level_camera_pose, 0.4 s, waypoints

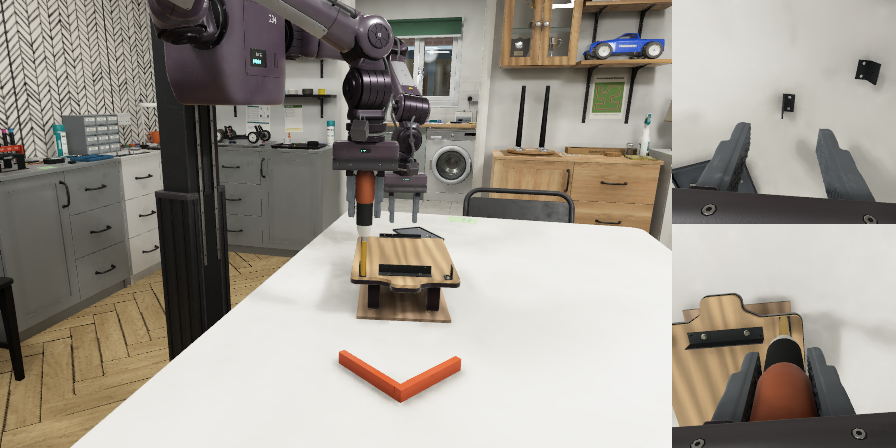R 52 188 836, 0 100 -1, -100 0 9, 34. L 182 303 1259, 0 100 0, -100 0 2, 50. Base. Camera 395, 0 25 97, 100 -1 0
R513547459500600499400500509034 L545576565500600500400500502050 B500500500

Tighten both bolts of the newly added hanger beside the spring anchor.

R513546459500600499400500509000 L546576564500600500400500502050
